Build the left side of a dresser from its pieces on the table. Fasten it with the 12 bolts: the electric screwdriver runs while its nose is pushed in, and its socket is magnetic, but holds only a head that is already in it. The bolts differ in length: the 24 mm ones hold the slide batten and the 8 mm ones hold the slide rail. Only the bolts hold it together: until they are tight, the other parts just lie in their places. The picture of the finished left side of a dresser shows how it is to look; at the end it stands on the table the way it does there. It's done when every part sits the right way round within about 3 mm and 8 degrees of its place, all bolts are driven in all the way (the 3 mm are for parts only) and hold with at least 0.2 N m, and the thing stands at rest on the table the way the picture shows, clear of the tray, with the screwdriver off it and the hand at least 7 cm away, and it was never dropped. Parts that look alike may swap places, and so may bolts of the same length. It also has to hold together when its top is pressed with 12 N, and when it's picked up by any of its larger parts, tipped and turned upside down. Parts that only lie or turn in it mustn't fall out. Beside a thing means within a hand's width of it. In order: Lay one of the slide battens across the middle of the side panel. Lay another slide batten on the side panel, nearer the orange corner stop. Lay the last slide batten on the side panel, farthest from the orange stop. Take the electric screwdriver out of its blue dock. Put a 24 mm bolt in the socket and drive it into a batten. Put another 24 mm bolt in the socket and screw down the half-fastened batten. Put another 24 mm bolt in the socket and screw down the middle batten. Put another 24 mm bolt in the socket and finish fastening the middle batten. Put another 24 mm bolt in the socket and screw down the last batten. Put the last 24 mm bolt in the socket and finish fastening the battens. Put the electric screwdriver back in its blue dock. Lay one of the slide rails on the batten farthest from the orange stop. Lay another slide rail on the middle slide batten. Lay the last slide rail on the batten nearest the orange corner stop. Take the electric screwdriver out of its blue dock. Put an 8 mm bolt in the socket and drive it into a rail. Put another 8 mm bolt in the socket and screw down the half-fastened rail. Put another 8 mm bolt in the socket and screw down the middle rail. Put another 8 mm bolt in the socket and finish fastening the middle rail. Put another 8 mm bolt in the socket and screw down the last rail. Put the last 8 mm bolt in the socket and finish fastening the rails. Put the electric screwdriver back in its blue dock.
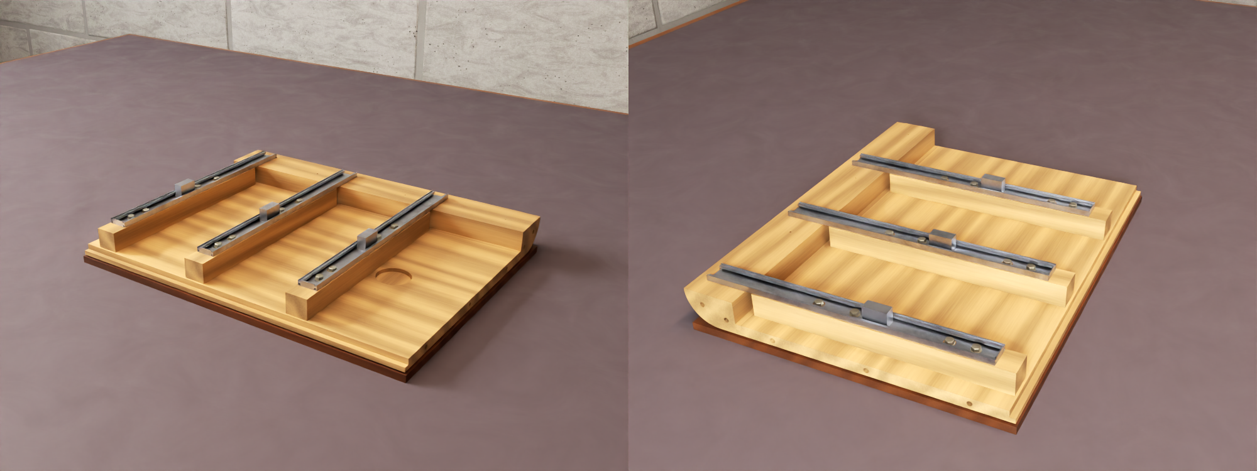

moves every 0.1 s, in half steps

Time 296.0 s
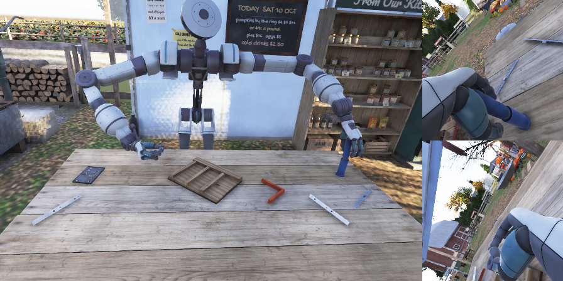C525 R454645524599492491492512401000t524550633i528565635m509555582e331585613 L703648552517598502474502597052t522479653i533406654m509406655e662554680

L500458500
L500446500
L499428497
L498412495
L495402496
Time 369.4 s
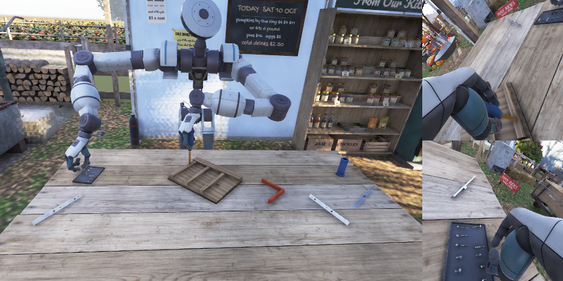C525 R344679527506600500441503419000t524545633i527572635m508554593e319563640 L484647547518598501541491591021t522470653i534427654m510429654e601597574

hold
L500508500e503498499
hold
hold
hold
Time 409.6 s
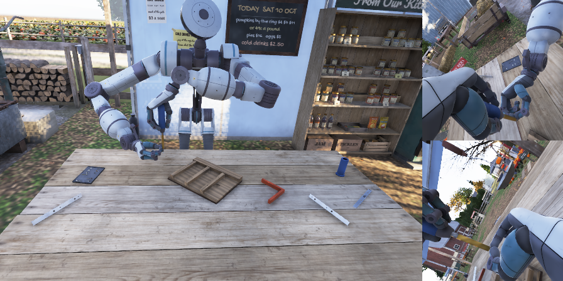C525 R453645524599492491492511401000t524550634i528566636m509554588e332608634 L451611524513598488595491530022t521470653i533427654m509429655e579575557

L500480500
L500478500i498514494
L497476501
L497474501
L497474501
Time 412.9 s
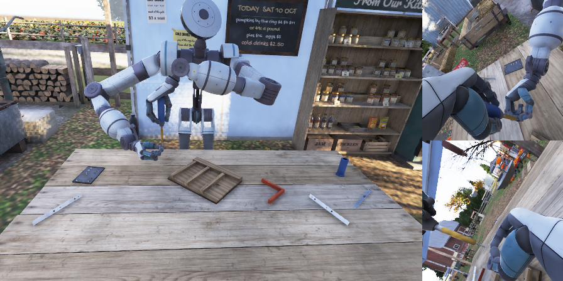C525 R453645524599492491492512401000t524550633i528565636m509554589e332608634 L451603524513598488595491530022t522470653i534427654m510429655e579571556

hold
hold
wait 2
R496500500 L502498501
R481502503t501499500i500502500m500500501 L504496501500496500500e504490500
R464502505501500503500t500496500i499505500m500500503 L507500503500490500500
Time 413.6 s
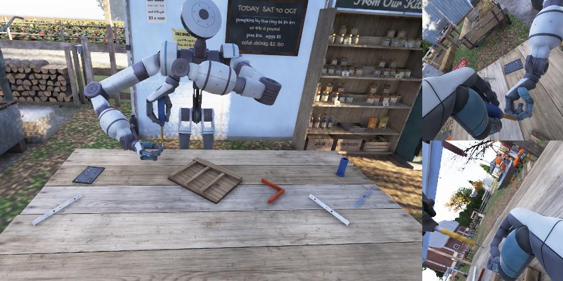C525 R452645525599492491492512401000t524550634i528566636m509554589e332607634 L451603524513598488595491530022t522470653i534427654m510429655e579571556

R447504505501500507500t500495500i499506500 L511510504500482500500
R433508501502502516500m500500503 L517526505500474500500t502474493
R427516499505504526500 L525538503500468500500
R427518495508506533500 L528544505500466500500
R427516495509506538500 L532546506500464500500
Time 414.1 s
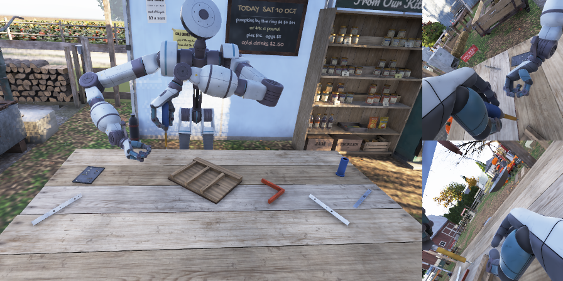C525 R435649524599509488487513402000t524545634i527572636m509554593e325592637 L456610525515599492585491552022t522470653i534427654m510429655e583574558

R427516495509504538500 L533546509500462500500
R427516495507504537500 L533544509500462500500
R427516495507504537500 L531542508499462497500e512518509
R425516498508506540500 L529542507499464497500
R423514498508506540500 L527540507500464500500
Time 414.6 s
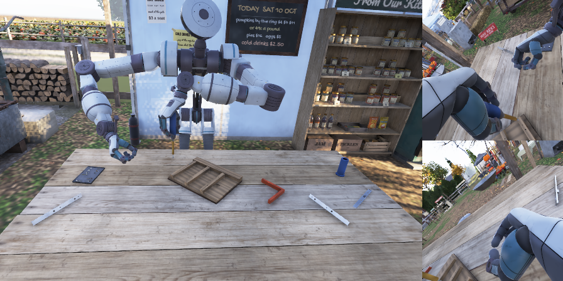C525 R416655522590542485478513403000t524545634i527572636m509554593e320574640 L465622527517599497563491577022t522470653i534427654m510429655e587580561

R426518501509506538500 L527540507500466500500
R426514496507506537500 L525538503501468498500
R428516497508504540500 L519540501501476498500e499518504
R426516496508504540500 L511542500501484498500
R427516495509506538500 L504534500
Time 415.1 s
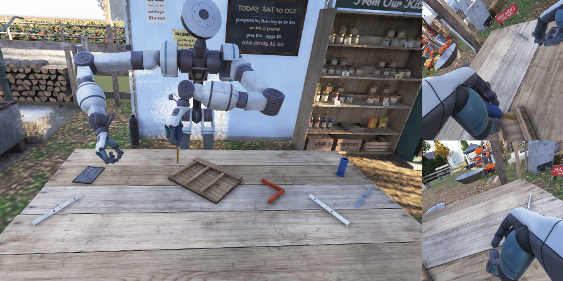C525 R398660522572568485470511405000t524545634i527572636m509554593e318563642 L470632528517599502544491590022t522470653i534427654m510429655e588587563

R427516495509506538500 L501526503
R429516495508506540500 L499520502
R429518495508506540500 L500516500
R431522494509506538500
R431524494509506538500
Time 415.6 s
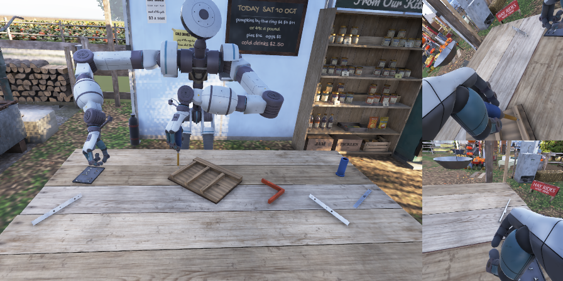C525 R376666520542590488461505408000t524545634i527572636m509554593e318561642 L471638528517598502542491590022t522470653i534427654m510429655e588590564

R432526497508506540500
R432526497508504540500
R436524494507504537500
R443524492506504533500
R457530494505504526500e504526484
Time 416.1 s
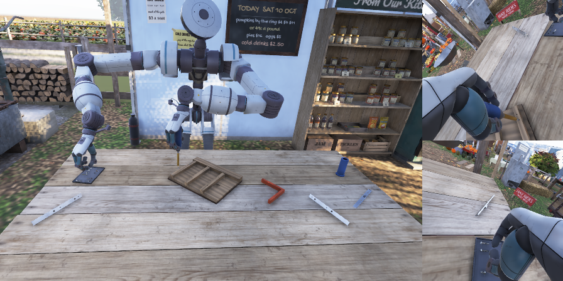C525 R358673519511599493457498410000t524545634i527572636m509554593e319566640 L471638528517598502542491590022t522470653i534427654m510429655e588590564

R471534497503504519500 Li497514495e500496500
R488532497
R496522500
hold
R502504501
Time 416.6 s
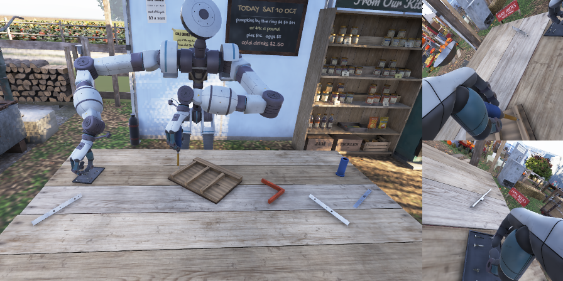C525 R353680519503600494456496410000t524545634i527572636m509554593e320570638 L471638528517598502542491590022t522470653i533426654m510429655e588590564

hold
hold
hold
hold
hold
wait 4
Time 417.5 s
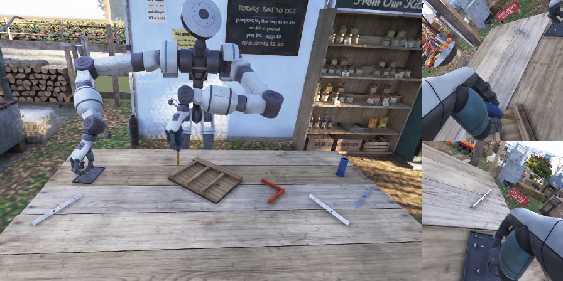C525 R353680519503600494456496410000t524545634i527572636m509554593e320570638 L471638528517598502542491590022t522470653i533426654m510429655e588590564

hold
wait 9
L499500502
L499502502498498499500
L499506502
L498506499499500497500
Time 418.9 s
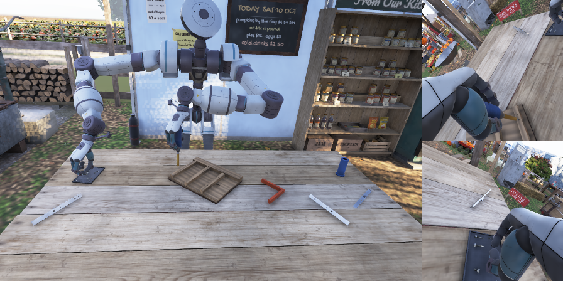C525 R353680519503600494456496410000t524545634i527572636m509554593e320570638 L471639529518598501541491591022t522470653i533426654m510429655e587590564

L498506499
L499506502500500500500
L499506502
L499506502
L498504499
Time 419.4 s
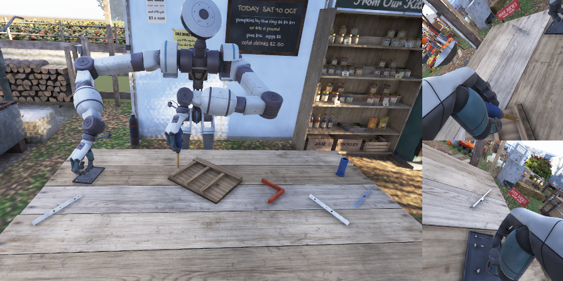C525 R353680519503600494456496410000t524545634i527572636m509554593e320570638 L470641529518598501541491591022t522470653i533426654m510429655e587591564

L498506499
L498506499
hold
hold
hold
hold
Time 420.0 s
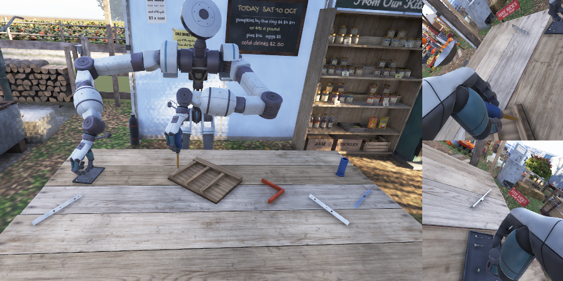C525 R353680519503600494456496410000t524545634i527572636m509554593e320570638 L470641528518598501541491591022t522470653i533427654m510429654e586591564

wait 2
L500500500
L500496500
L500494500
L500494500
L500494500
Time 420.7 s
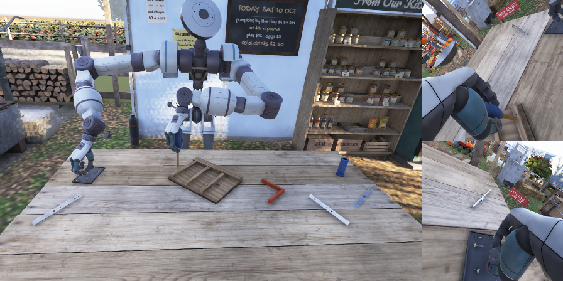C525 R353680519503600494456496410000t524545634i527572636m509554593e320570638 L470640528518598501541491591022t522470653i533426654m510429654e586591564

hold
hold
L500502500
L499504502
R500500500 L499506502
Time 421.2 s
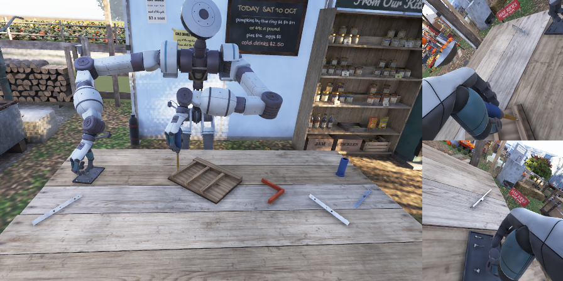C525 R353680519503600494456496410000t524545634i527572636m509554593e320570638 L470641528518598501541491591022t522470653i533426654m510429654e587591564

L500506500
hold
L500508500i498513495
L500506500
hold
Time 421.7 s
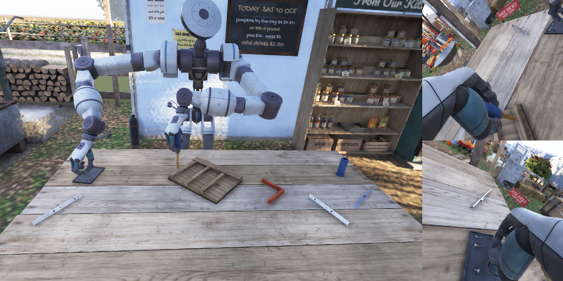C525 R353680519503600494456496410000t524545634i527572636m509554593e320570638 L470641528518598501541491591022t522470653i533427654m510429654e586592564

hold
hold
hold
L502500501
L503492499e501490496
L501488498
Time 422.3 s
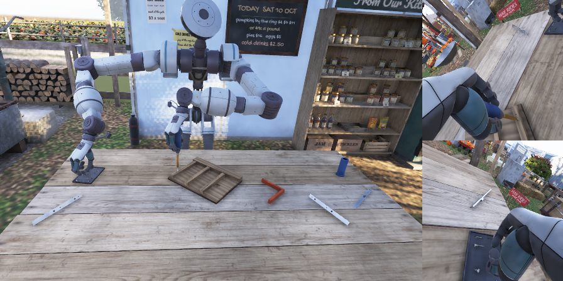C525 R353680519503600494456496410000t524545634i527572636m509554593e320570638 L470641529518598501541491591022t522470653i533427654m510429654e587591564

L498484499
L497484501
L499490502
hold
hold
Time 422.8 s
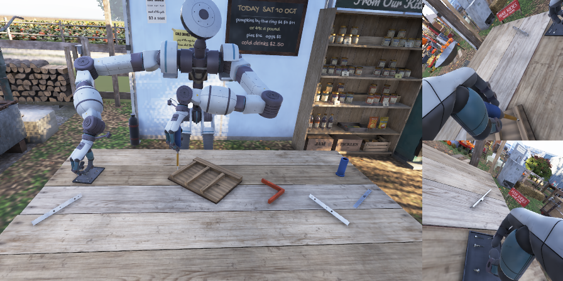C525 R353680519503600494456496410000t524545634i527572636m509554593e320570638 L470638529518598501541491591022t522470653i533426654m510429654e586590563

hold
hold
hold
hold
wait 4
Lt501473492
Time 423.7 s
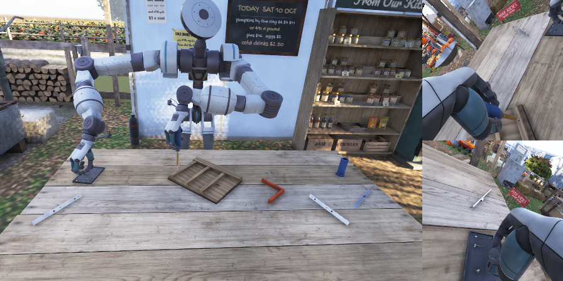C525 R353680519503600494456496410000t524545634i527572636m509554593e320570638 L470638528518598501541491591022t522470653i533426654m510429654e586590563

hold
hold
hold
hold
hold
hold
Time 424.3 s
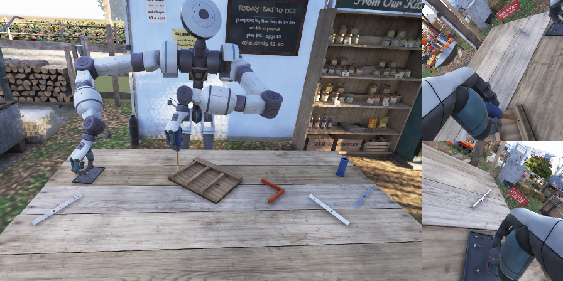C525 R353680519503600494456496410000t524545634i527572636m509554593e320570638 L470638528518598501541491591022t522470653i533426654m510429654e586590563

hold
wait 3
L499500502
L501502503
L502504501
L500504500
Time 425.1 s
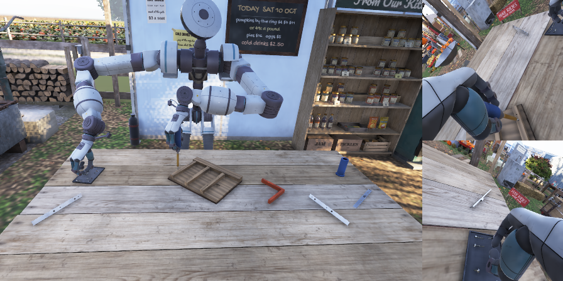C525 R353680519503600494456496410000t524545634i527572636m509554593e320570638 L470639529518598501541491591022t522470653i533426654m510429654e587590563

L498506499
L498506499
L500506500
L500504500
L502504501
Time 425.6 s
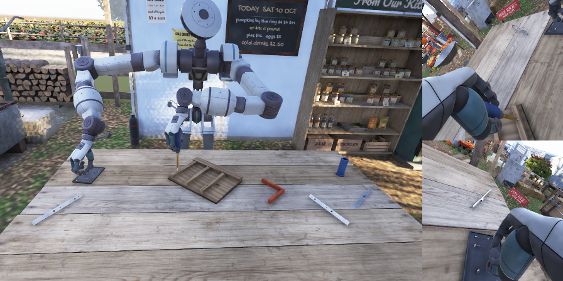C525 R353680519503600494456496410000t524545634i527572636m509554593e320570638 L470641528518598501541491591022t522470653i533427654m510429654e587591564

L502506501
hold
hold
L502504501
hold
hold
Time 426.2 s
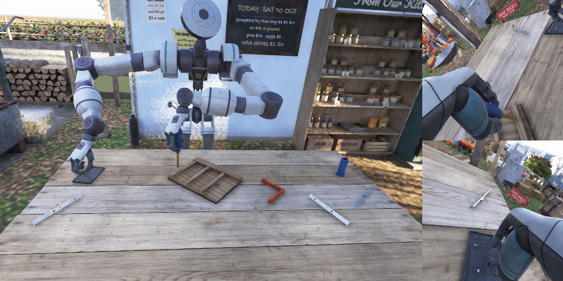C525 R353680519503600494456496410000t524545634i527572636m509554593e320571638 L470641529518598501541491591022t522470653i533427654m510429654e587592564

hold
L499502502t502474492
L499496502
L499494502
L500492500
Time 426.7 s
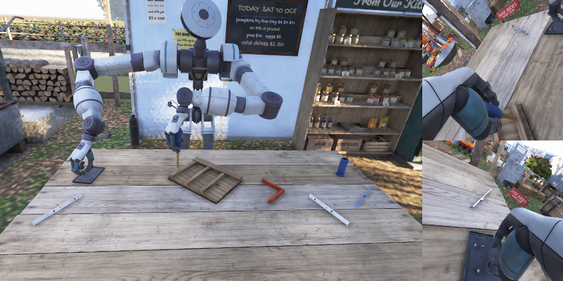C525 R353680519503600494456496410000t524545634i527572636m509554593e320571638 L470641529518598501541491591022t522470653i533426654m510429654e587592564

L500492500
hold
hold
L500500500
L500504500
L500506500
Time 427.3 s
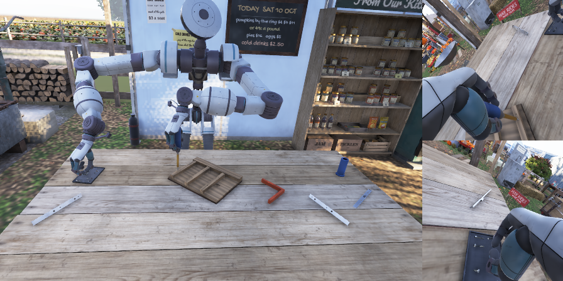C525 R353680519503600494456496410000t524545634i527572636m509554593e320570638 L470640529518598501541491591022t522470653i533426654m510429654e587591564

L500506500
L502506501
hold
hold
hold
hold
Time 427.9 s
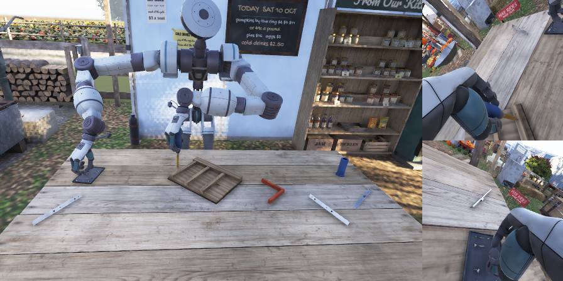C525 R353680519503600494456496410000t524545634i527572636m509554593e320570638 L470641529518598501541491591022t522470653i533427654m510429654e587592564

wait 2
L500500500
L500492500e501488496
L500486500
L501482498
L500484500
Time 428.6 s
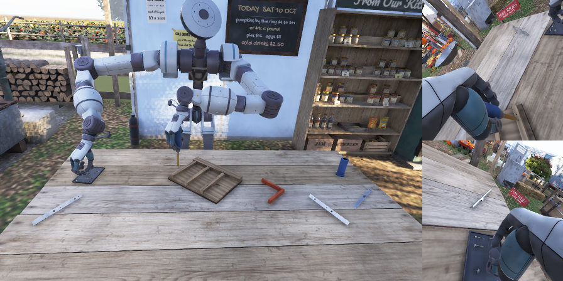C525 R353680519503600494456496410000t524545634i527572636m509554593e320570638 L470639529518598501541491591022t522470653i533426654m510429654e587590563

hold
hold
hold
hold
hold
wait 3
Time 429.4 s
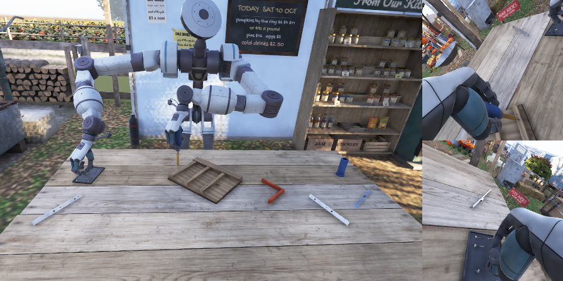C525 R353680519503600494456496410000t524545634i527572636m509554593e320570638 L470638529518598501541491591022t522470653i533426654m510429654e587590563

hold
hold
hold
hold
hold
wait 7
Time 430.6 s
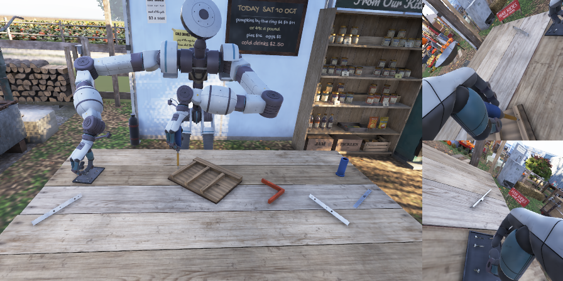C525 R353680519503600494456496410000t524545634i527572636m509554593e320570638 L470638529518598501541491591022t522470653i533426654m510429654e587590563

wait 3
L501500498
L501504498
L501506498
L500506500
L501504503
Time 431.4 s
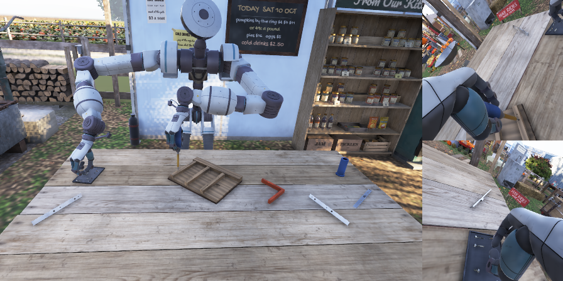C525 R353680519503600494456496410000t524545634i527572636m509554593e320570638 L470639528518598501541491591022t522470653i533426654m510429654e587590564

L501506503
L500506500
L500506500
L500504500
L500504500
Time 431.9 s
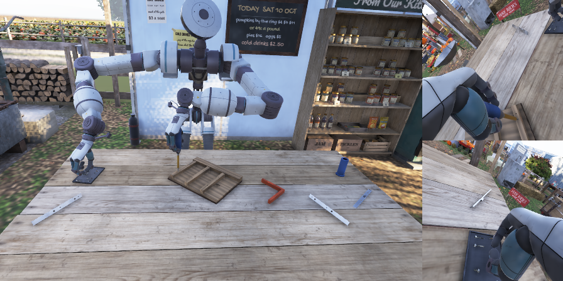C525 R353680519503600494456496410000t524545634i527572636m509554593e320570638 L471641528518598501541491591022t522470653i533426654m510429654e587591564

hold
hold
hold
hold
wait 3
L499500502
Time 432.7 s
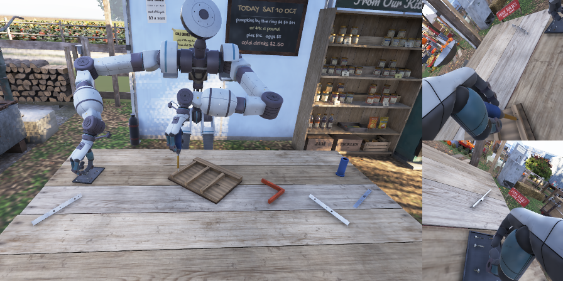C525 R353680519503600494456496410000t524545634i527572636m509554593e320570638 L471642528518598501541491591022t522470653i533426654m510429654e587592564

L499506502
L499510502
L500510500
L500508500
L499508502
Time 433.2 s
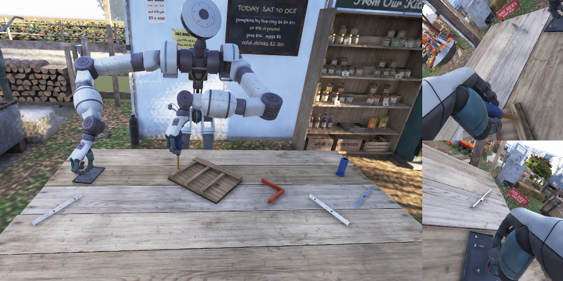C525 R353680519503600494456496410000t524545634i527572636m509554593e320570638 L471645529518598501541491591022t522470653i533426654m510429654e587593565

L497508501
L498506499
L499506497
L501506498
hold
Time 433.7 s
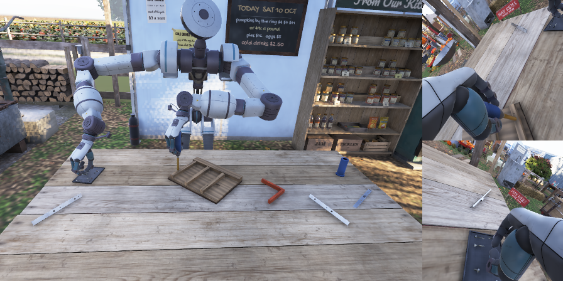C525 R353680519503600494456496410000t524545634i527572636m509554593e320570638 L470645528518598501541491591022t522470653i533427654m510429654e587594565

L502506501500500500500
L501506503
hold
L499504502
L497504501
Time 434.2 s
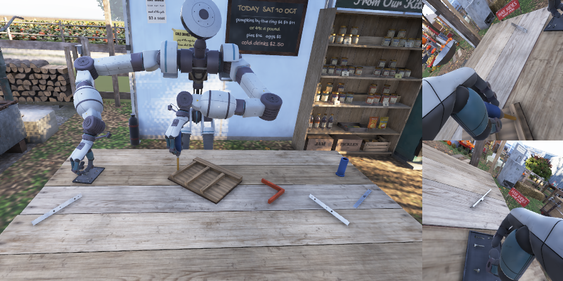C525 R353680519503600494456496410000t524545634i527572636m509554593e320570638 L470645529518598501541491591022t522470652i533427654m510429654e587594565

hold
L498506499
L499506497
L501506498
hold
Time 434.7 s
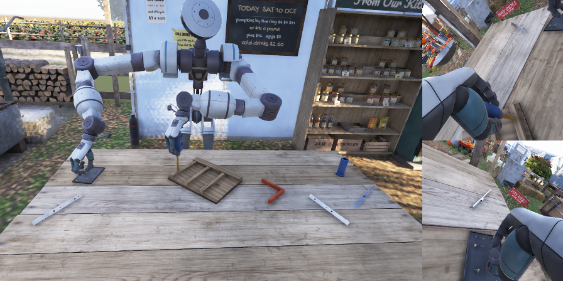C525 R353680519503600494456496410000t524545634i527572636m509554593e320570638 L470645528519598501541491591022t522470652i533427654m510429654e586594565

L502506501
hold
L502508501
hold
L501506503e504496501
